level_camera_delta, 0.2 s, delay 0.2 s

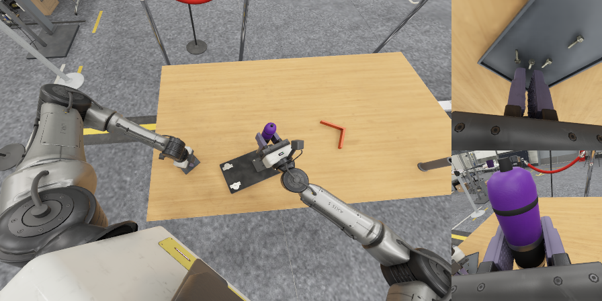R 134 464 240, -44 -2 90, 90 -1 44, 36. L -180 727 220, 15 99 -3, 23 0 97, 8. Base. Head 34 68. Camera 1514, 0 93 37, 100 0 0

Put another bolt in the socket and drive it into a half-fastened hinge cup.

R500499500500500500465 L501509500500501500501 B500500500
